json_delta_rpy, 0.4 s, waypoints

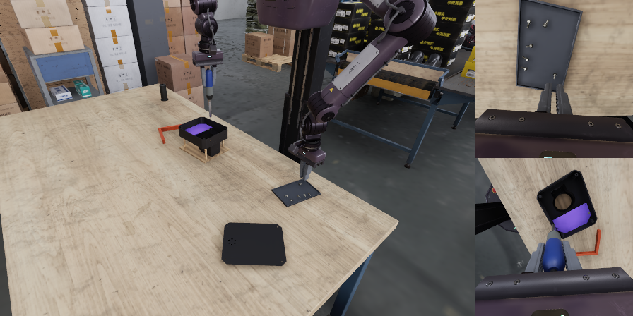R 370 -124 1046, -1 -1 -100, 97 -26 0, 30. L 277 338 802, 0 0 -100, -11 -99 0, 8. Base. Camera 962 785 1394, -53 -64 -55, -78 63 1

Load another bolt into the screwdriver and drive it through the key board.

{"right": {"position": {"x": 0.3, "y": 0.8, "z": -6.2}, "grip": 0.00}, "left": {"position": {"x": 2.6, "y": -0.4, "z": -6.3}, "grip": 0.08}}
